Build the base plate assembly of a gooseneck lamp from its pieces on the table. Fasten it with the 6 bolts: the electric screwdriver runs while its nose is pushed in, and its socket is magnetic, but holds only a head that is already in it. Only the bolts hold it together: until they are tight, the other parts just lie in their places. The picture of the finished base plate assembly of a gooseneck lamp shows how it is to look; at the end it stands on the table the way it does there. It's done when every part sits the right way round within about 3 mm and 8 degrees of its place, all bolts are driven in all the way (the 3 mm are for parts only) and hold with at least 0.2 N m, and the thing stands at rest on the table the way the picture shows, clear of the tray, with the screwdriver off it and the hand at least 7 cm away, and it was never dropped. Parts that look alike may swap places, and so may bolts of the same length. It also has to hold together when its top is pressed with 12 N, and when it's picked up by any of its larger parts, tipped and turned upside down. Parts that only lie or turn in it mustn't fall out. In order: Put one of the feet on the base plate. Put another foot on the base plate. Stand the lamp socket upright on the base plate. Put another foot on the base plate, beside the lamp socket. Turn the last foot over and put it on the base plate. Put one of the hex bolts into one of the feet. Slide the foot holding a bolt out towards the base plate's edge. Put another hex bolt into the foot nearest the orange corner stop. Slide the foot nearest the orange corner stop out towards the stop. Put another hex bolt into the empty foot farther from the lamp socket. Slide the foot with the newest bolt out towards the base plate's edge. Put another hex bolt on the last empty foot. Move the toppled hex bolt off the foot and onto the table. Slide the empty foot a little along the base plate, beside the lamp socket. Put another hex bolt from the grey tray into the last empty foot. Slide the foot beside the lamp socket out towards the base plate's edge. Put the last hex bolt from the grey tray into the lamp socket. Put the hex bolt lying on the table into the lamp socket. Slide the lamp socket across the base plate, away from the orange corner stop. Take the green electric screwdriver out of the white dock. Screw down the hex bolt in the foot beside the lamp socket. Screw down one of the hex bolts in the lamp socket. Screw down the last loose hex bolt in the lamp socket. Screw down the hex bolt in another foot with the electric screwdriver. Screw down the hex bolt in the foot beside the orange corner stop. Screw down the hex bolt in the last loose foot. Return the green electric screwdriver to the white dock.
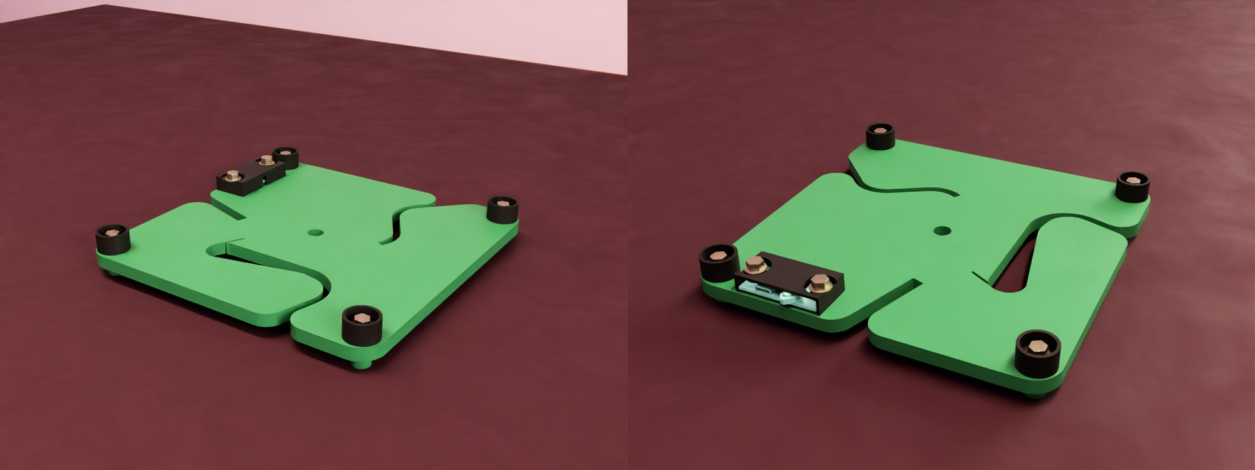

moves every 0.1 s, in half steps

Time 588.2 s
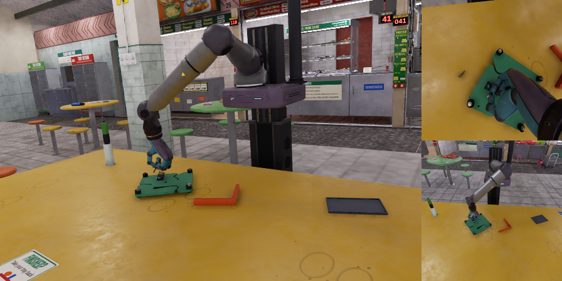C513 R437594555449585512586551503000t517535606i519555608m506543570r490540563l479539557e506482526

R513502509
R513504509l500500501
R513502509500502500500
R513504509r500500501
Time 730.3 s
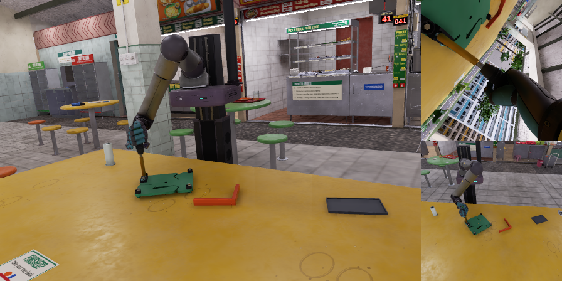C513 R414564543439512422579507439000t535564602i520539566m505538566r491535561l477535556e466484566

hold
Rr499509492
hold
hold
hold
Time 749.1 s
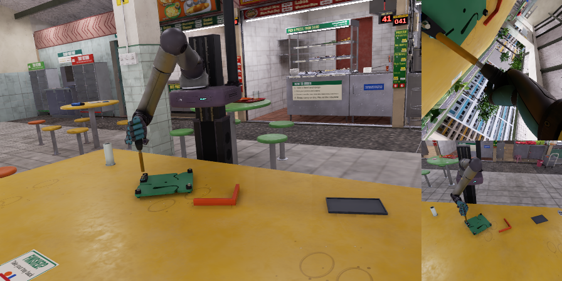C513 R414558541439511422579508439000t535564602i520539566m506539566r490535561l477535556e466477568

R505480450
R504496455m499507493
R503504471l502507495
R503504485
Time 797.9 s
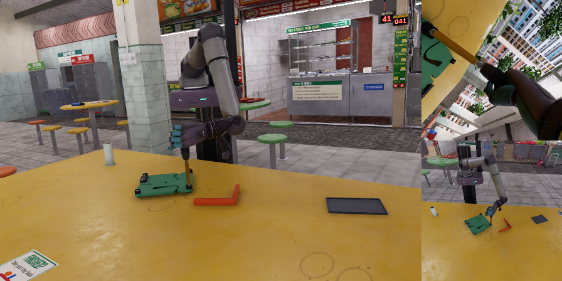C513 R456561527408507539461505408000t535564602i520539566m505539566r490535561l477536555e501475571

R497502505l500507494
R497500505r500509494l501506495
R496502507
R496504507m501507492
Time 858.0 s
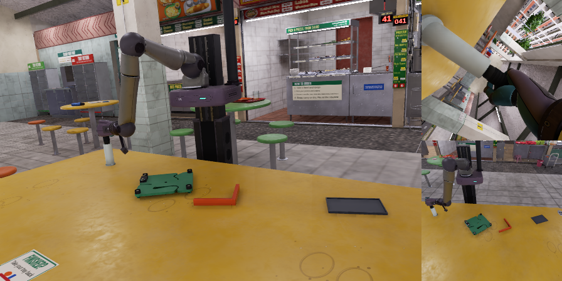C513 R367567647487506599401502487000t535564602i520539567m505539566r491535560l477536555e424476585

hold
hold
Rm500507491r499509493
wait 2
R501500503i500502498m500501498r500501499l501501499
Rt499497503i500499505m500501500
Rt498483514i500500529m500500513r500498507l501500502
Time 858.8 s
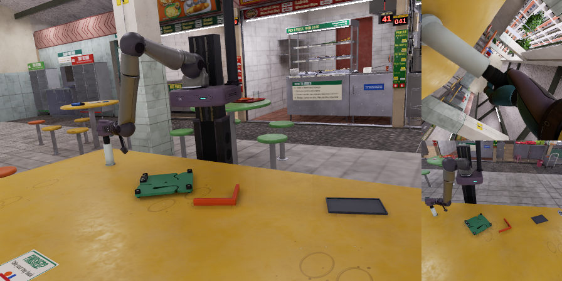C513 R367567647487506599401502487000t535563603i520538568m505538568r490534562l476535556e424476585

Rt494454523i501523553m499521545r499508537l501499520
Rt489440518i503556552m499550555r497539557l498518545
Rt483448507i501566526m499560540r498563549l494554546
Rt488466498m500541513r499557522l494565524
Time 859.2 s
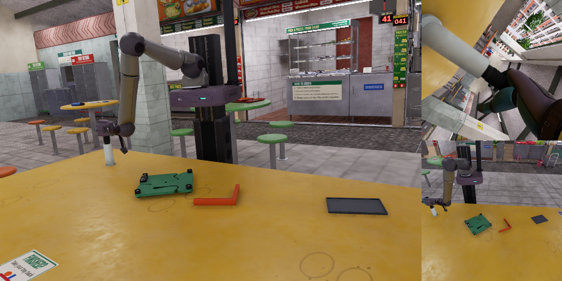C513 R367567647487506599401502487066t524504627i522588628m504582625r488569620l474554604e424476586

Rt491484497m500517501l497550499
Rt496493498i499505499m500512499r500515498l501519494
Rt498497499i500502499r499510498l501506497
Rl501503498
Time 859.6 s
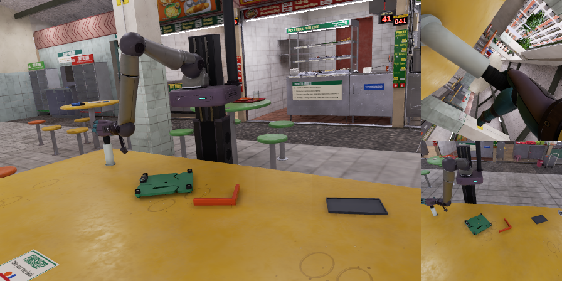C513 R367567647488506599401502487096t515488623i521604625m504605626r488604622l472601604e424476586

Rl501501499
R502498497502500501500l500501500
R502500482l500500501
R504500462
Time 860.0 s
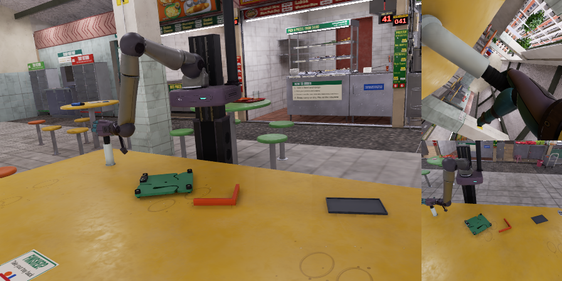C513 R367567647488506599401502488096t515488623i521602625m504606625r487607622l472604603e424476585

R505500438l500501500
R510500417
R514500401
R516500395
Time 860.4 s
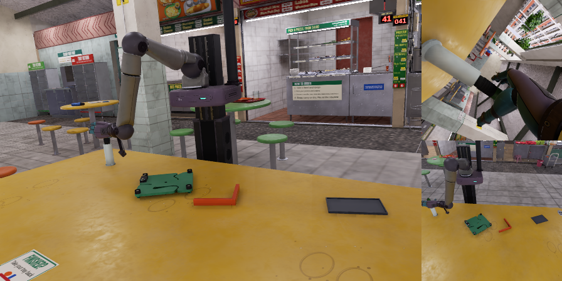C513 R368567635487506599401502487096t515488623i521602625m504606625r487607622l472604602e427476583

R514500401
R512498414
R509498433
R507498454
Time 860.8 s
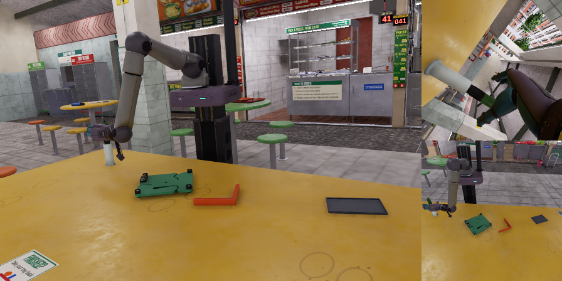C513 R370567620487506599401502487096t515488623i521602625m504606625r487607622l472604602e431477581

R505498475
hold
hold
hold
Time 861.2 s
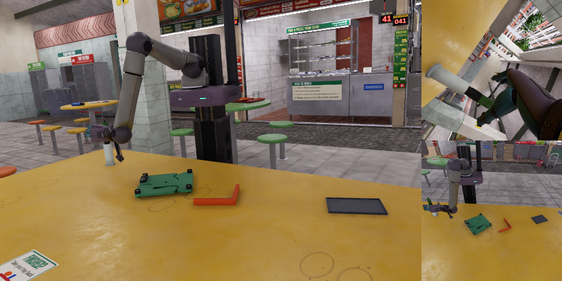C513 R371567616488506599401502487096t515488623i521602625m504606625r487607622l472604602e432477580

hold
hold
hold
hold
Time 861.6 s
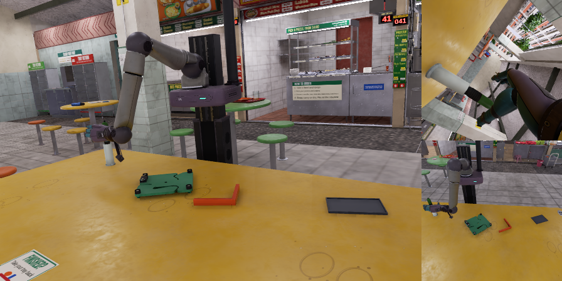C513 R371567616488506599401502487096t515488623i521602625m504606625r487607622l472604602e432477580

hold
hold
hold
hold
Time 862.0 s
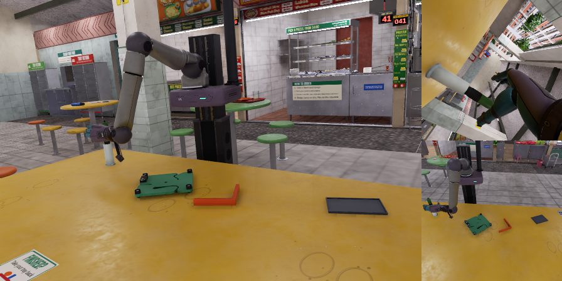C513 R371567616488506599401502487096t515488623i521602625m504606625r487607622l472604602e432477580

done
